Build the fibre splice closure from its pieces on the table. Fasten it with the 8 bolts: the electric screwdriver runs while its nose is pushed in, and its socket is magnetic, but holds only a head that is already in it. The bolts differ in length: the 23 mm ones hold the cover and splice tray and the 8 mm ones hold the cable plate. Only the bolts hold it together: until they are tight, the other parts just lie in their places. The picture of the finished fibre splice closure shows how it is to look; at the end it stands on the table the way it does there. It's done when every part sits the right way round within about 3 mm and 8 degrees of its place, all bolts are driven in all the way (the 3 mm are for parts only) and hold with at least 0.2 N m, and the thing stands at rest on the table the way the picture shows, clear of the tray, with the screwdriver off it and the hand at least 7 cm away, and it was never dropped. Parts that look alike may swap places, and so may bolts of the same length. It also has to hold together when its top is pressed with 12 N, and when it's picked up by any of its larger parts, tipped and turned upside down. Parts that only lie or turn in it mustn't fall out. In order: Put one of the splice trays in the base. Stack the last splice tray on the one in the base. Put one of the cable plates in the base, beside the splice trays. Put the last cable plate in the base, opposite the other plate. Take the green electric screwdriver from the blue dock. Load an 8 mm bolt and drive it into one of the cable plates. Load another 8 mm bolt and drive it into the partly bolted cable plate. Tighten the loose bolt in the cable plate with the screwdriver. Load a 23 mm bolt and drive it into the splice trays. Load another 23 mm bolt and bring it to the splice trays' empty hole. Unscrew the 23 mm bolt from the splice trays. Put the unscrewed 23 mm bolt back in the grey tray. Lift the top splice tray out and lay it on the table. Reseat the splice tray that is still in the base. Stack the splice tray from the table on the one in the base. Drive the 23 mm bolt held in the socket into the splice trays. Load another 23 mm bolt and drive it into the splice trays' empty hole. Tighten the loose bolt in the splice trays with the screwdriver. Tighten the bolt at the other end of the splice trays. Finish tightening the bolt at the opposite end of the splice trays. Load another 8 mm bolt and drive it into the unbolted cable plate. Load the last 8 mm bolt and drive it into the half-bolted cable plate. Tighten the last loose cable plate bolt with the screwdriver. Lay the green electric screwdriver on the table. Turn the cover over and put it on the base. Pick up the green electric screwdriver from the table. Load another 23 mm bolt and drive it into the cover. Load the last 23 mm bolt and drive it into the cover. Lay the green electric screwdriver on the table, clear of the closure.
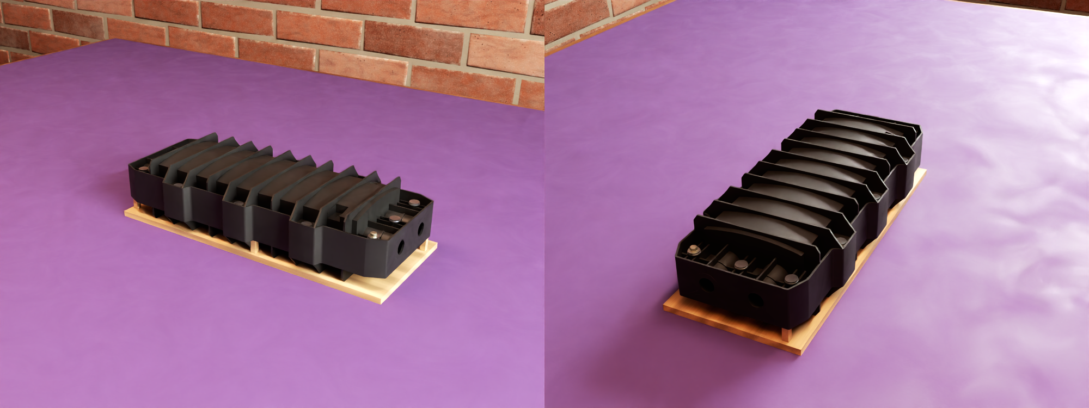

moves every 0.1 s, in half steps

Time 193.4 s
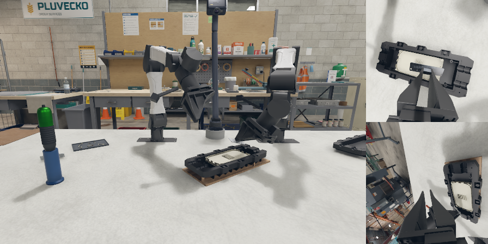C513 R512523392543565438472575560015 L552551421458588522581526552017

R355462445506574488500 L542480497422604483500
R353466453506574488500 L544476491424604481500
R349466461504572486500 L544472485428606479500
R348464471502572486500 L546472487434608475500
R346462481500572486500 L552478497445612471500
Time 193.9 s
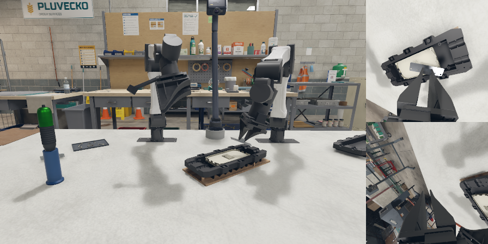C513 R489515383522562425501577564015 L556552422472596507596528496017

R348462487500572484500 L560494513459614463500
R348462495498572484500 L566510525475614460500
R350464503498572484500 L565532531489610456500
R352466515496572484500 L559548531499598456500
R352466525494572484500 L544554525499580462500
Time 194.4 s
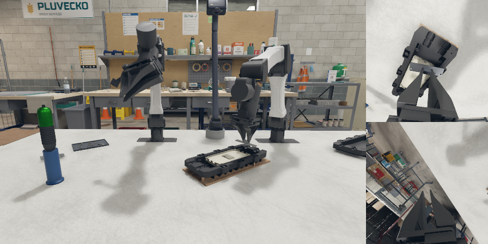C513 R459506381493558419535578552015 L563555426493600499573505432017

R353466533492572484500 L528552515499558472500
R355464539492572484500 L518548510500536480500
R355462545490572484500 L512540504
R357460553488572484500 L508532500500508492500
R359460561486572484500
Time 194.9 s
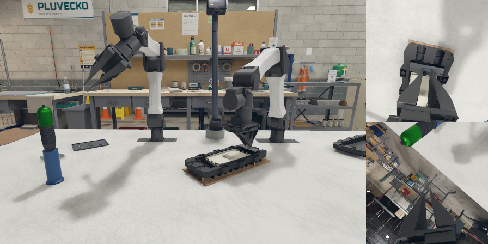C513 R433497387465553422558577526015 L566560429503600500557499418017

R363462570486572484500 L506522498500502494500
R369464578484572486500 L506520498
R374466584484572486500
R382476588484572484500
R390494584486570480500
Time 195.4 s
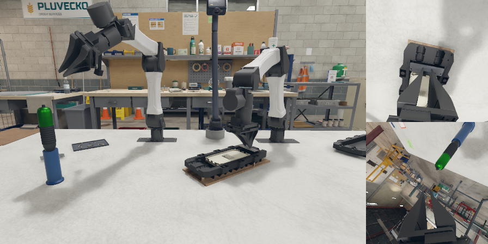C513 R409489400440547436567574492015 L566560429503600500557499418017

R399520572490570476500
R411558556499566470500
R421592541505564464500
R427620531511564460500
R431636531513564460500
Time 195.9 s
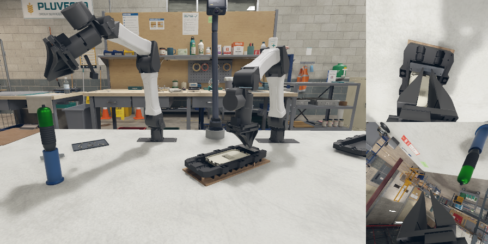C513 R391496408427555458568563464015 L566560429503600500557499418017

R435642535515566460500
R441640541515566464500
R445636549515566468500
R451632553515568470500
R453634557516568474500
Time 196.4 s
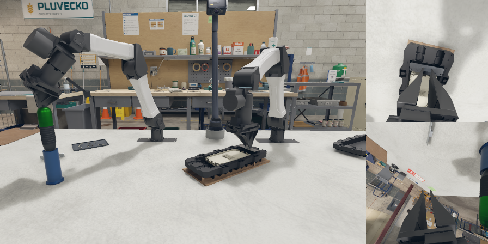C513 R380521413432572488565553445015 L566560429503600500557499418017

R455634557518568476500
R459638561518568480500
R465634563520564482500
R471624563520556484500
R477602556518546488500
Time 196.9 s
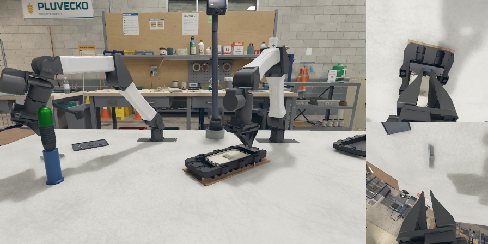C513 R371546421443580518550551430015 L566560429503600500557499418017

R481576544514534492500
R487550530510522496500
hold
R494512512
R494506508504506500500
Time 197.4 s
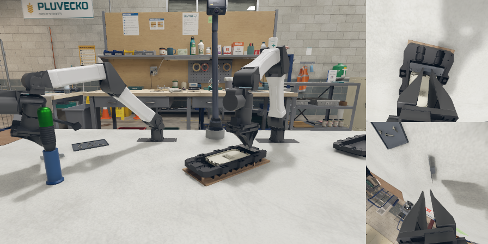C513 R369555426449581529543553427015 L566560429503600500557499418017

hold
hold
L506518498
hold
hold
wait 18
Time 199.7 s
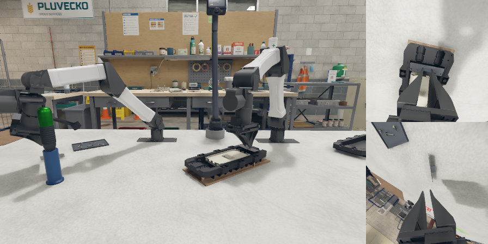C513 R369554425449581529543553427015 L566560429503600500557499418017

hold
hold
hold
hold
hold
hold
hold
hold
hold
hold
hold
hold
hold
hold
hold
L502514496498502498500
L490506488494500504500
L484500486494500508500
L490496490496500506500
L496496496498500502500
L498496498
hold
hold
hold
L498496498
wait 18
L500498498500500500500
L500508500502500498500
L502518502504500496500
L502522504506500494500
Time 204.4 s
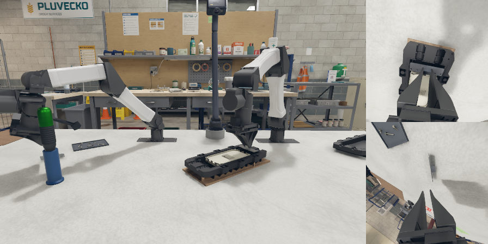C513 R369554425449581529543553426015 L565560428502600500557499418017

L504524504
L504526504508500494500
L504526504506500494500
L504524504506500494500
L502524504506500494500
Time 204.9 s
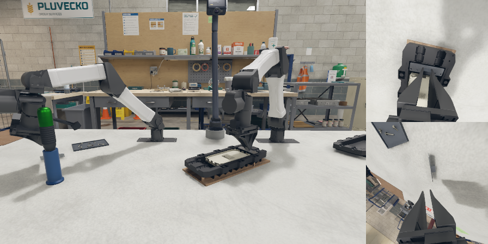C513 R369554425449581529543553426015 L565562429504600502557499418017

L502524502
hold
hold
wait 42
L500510500502500498500
L500500498500500500514
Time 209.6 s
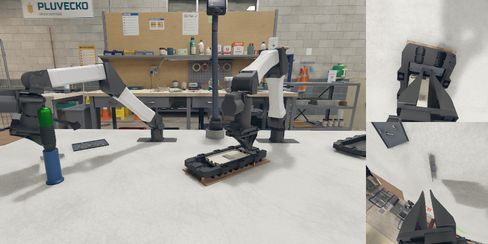C513 R369554425449581529542553426015 L566563429505600502557499418017

L500496498498500502513
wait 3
L498488498496500504500
L496476496494500506500
L496470494492500508500
L496468492490500510500
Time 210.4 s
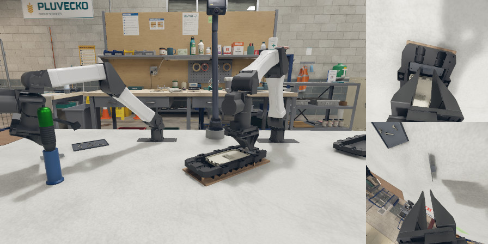C513 R369554425449581529542553426015 L566563429504600502557499418030

L496466492
hold
hold
hold
L498484496
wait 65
R500516502502502500500 L500480496
R498520486496498502500 L504472498494500502500
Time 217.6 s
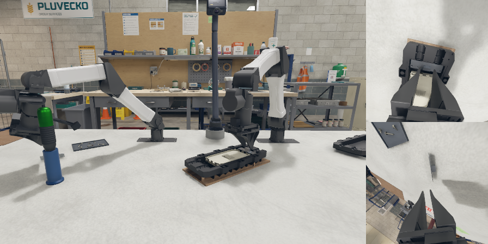C513 R369554425449581529542553426015 L565560428502600500557499418030

R498534476492496502500 L508470500496502498500
R500558476494496500500 L514472506502502492500
R500570480496498498500 L516470508506502488500
R504566482496498496500 L514460504506502488500
R506558486498498496500 L508460500
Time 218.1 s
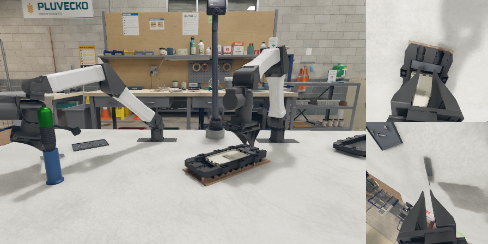C513 R369560424449581528543552426015 L566558429505600502557499418030

R510552488500498494500 L504466494502502492500
R510544492 L502478492
hold
L504498496
hold
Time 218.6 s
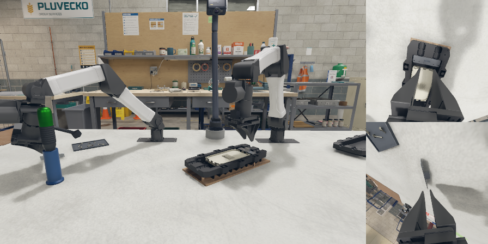C513 R369562424449581528544552427015 L566553428505600502557499418030

hold
L504500496500500494500
L504500494
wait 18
R498534494498498496500
R486534496496496498500
R474520498492496504500
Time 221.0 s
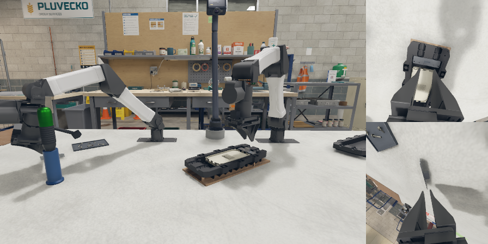C513 R369563424449581528543552426015 L566553429505600503557499418030

R466500499488496508500
R468494503488498510500
R474494510
R482492512490498506500
R490488508492498504500
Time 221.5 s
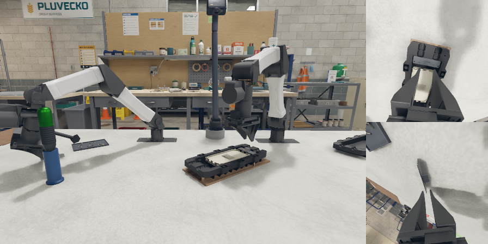C513 R366567426448581526543552426015 L566553429505600503557499418030

hold
R490474496
hold
hold
hold
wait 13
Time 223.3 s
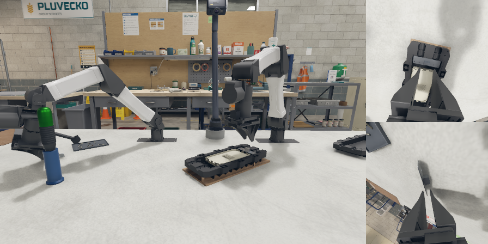C513 R365567427448581526543551425015 L566553429505600503557499418030

R494474496492498504495
hold
R494474496494498504497
hold
R492474496494498504497
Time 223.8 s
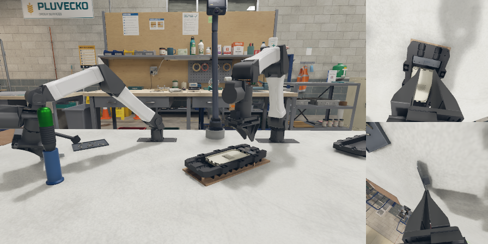C513 R365567427448581526543551425001 L566553429505600503557499418030

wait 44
R494476496
hold
hold
hold
hold
hold
hold
hold
hold
hold
hold
hold
hold
hold
hold
hold
hold
hold
R496474496 L500504494500500498500
R502462496496498504500 L472510489500498512500
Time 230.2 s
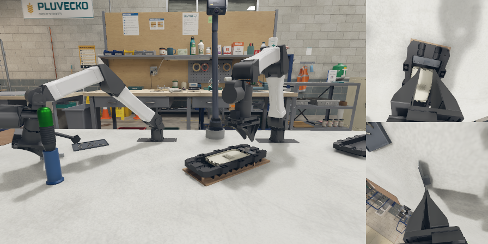C513 R365567427448581526543551426000 L566553428505600502557499418030

R510448496498498502500 L438516483501494530500
R516436494498496498500 L400520474501494548500
R524424494496494494500 L365520466501494564500
R534414489490490488500 L339512457501496578500
R554414483486484480500 L321498451502498586500
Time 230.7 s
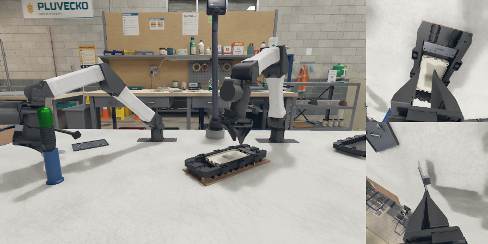C513 R368563427451583526546550427000 L552555426482598504557514419030

R584426484485478466500 L311480447502502592500
R614442484483472454500 L309464447502506594500
R640454487481468446500 L313448449502512594500
R660466493479468442500 L323436455502516594500
R672472503481468438500 L337428459500520590500
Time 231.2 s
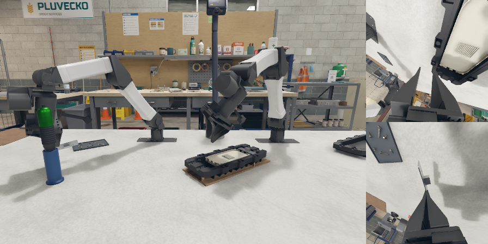C513 R385557424469594512565530430000 L524550420439579507540539417030

R670474509481470438500 L355426463500522584500
R664470513481472440500 L372438474499522570500
R662466517479474442500 L390456484499520554500
R660464519479476442500 L414480494
R660462519479478444500 L432500501500510520500
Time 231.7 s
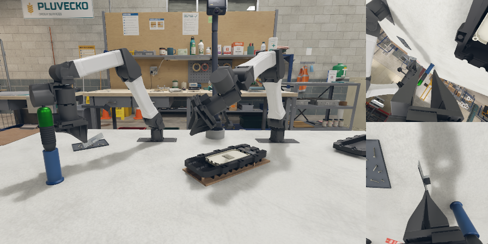C513 R411554427499600500578501438000 L506542416418555513518547414030

R658462513477480444500 L450514499500504508500
R654464503477480446500 L462518497498500502500
R644474481471480449500 L474514494
R637484458469480453500
R635502442473482452500 L484508488
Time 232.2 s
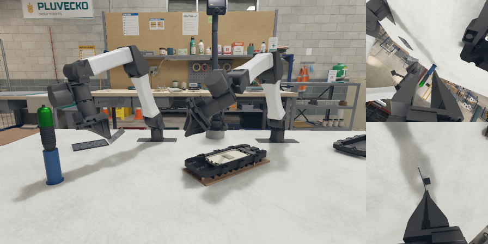C513 R434551425528596490580472448000 L503544418417554515516548413030

R637516434477484450500
R639518433479484448500
R643520437483484446500
R647520443487484444500
R649514451489484442500
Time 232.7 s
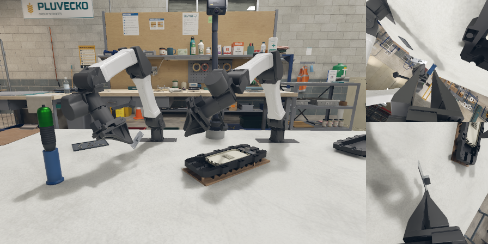C513 R458553416553584487576446463000 L502544418417554515516547413030

R651506459489486442500
R649498469491486440500
R648494479495486440500
R644492487499486442500
R632494496503486446500
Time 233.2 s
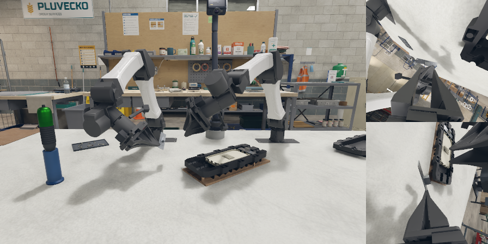C513 R484553412577564493560424475000 L502544418417554515516547413030

R614498506505486454500
R586502512509490466500
R558508513508492476500
R536510509
hold
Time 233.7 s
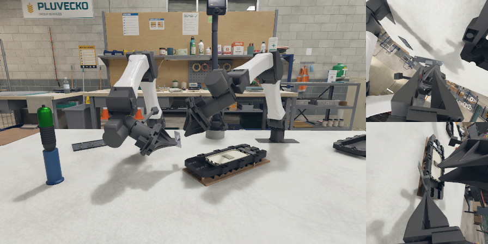C513 R496552414586551500550417477000 L502544418417554515516547413030

L488510490
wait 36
L488512490
L482516488494498500500
L476522486492500500500
L468530485490500500500
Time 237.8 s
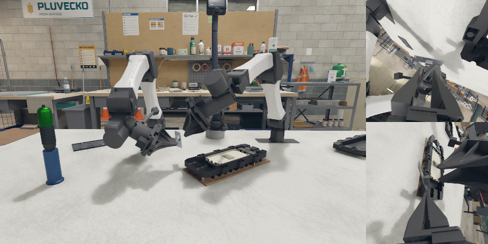C513 R497552414586551500550416477000 L502544417417554514516547413030

L460538487492500498500
L458536489494498498500
L460528491496498500500
L466520491498496500500
L472512491
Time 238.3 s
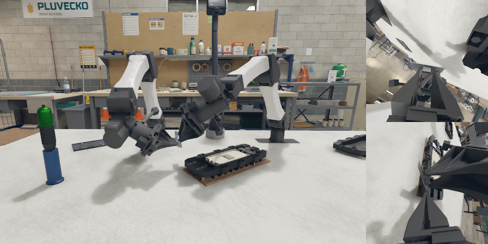C513 R497552414586551500550416477000 L498549418418556515516546413030

L476510490498496502500
R508510504 L478508490
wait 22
L478502490494500504500
L476492488488498506500
L476484490486500508500
L482486498490502506500
L486486506494504506500
L486486506496504506500
hold
L486486506
hold
hold
hold
hold
hold
hold
hold
hold
hold
hold
hold
hold
hold
hold
hold
hold
hold
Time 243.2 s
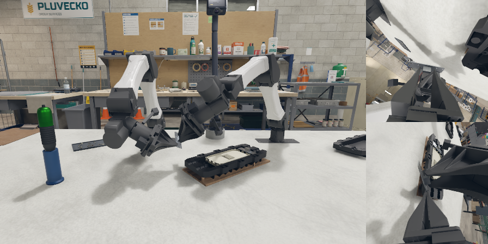C513 R497553413586551500550416478000 L498549418419556514517547413030

hold
hold
hold
L488484506
L500478508498504504500
L510476508
L506494504500502500500
L498512498500500496500
L492516500502500494500
L486516500502498494500
L480512496500498498500
L476510492498498502500
L476510492496498502500
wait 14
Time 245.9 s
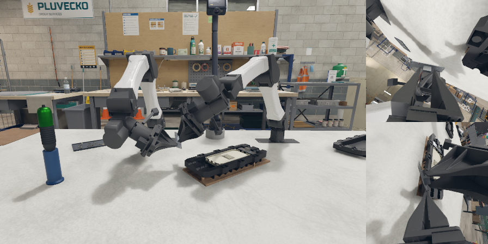C513 R497553413586551499550416478000 L497549418419557514518547414030

hold
hold
hold
hold
hold
L478508492
hold
hold
hold
L478504492494500504500
L476496490488498504500
L478488492
L482490500492502504500
L486488508496504504500
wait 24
L490486508
L502480506498504504500
L512468504
L506456500496500506500
L498454496494498506500
L486478496494498504500
L480502492496498502500
L478508492
L478510492
L478510492
hold
hold
hold
hold
hold
hold
hold
hold
hold
hold
hold
hold
hold
hold
hold
hold
hold
hold
hold
hold
hold
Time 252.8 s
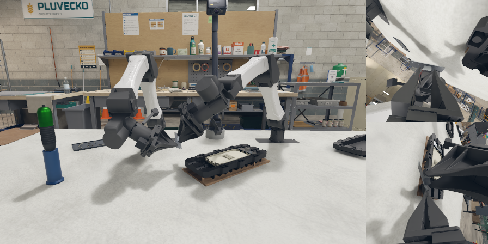C513 R496553413586551499550416479000 L497549418419557513519547414030

L478510490496500502495
hold
L478508492496500504495
L480508494
L482508492496500502495
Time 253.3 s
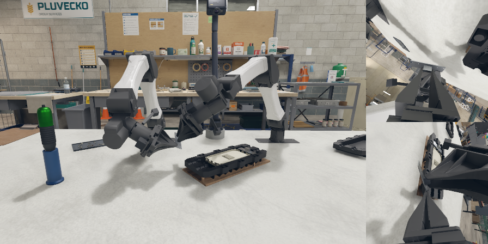C513 R496553413586551499550416479000 L496549417419557513519546413018

hold
L486510492496500502495
hold
L486510492498500502495
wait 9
R510504506510502494514
hold
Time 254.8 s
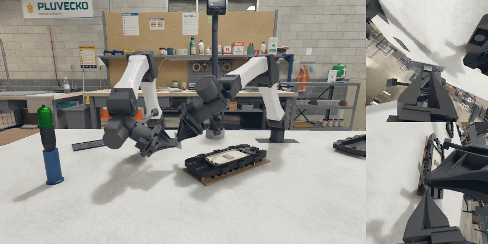C513 R497553413586551499550416479011 L496549417419557513519546413017

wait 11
R506504508508500496500
R498504506506498500500
R488504504504498504500
R480500506504496504500
R474496510
R468492509504494504500
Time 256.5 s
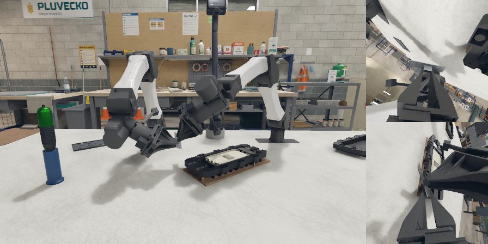C513 R496553413586551500550416478014 L496549417419557513519546413017

R462488509
R456484509508496502500 L486510492
R452480505
R454484499506498502500
R460488495502500502500
